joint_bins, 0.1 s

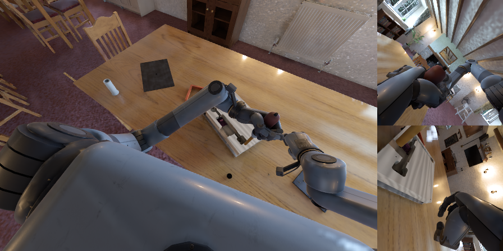R joints 83 102 -139 143 -18 -55 83, 413 -307 141, 23 -44 -87, 93 36 6, 3, tips 17 33 107, 25 60 109, 6 44 75, -13 40 67. L joints 19 12 -33 113 106 -72 30, 305 -153 310, -91 -42 3, -42 91 -3, 0, tips 38 -57 105, 24 -36 71, 6 -35 70, -12 -31 66. Torso joints 673. Base. Head 21 62. Camera 110 23 648, 44 17 -88, 36 -93 0

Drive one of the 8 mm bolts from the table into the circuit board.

128 124 131 127 135 125 120 7 128 128 128 128 128 128 128 128 128 128 128 128 128 128 128 128 128 128 128 0 128 128 128 128 128 128 128 128 128 128 128 128 128 128 128 128 128 128
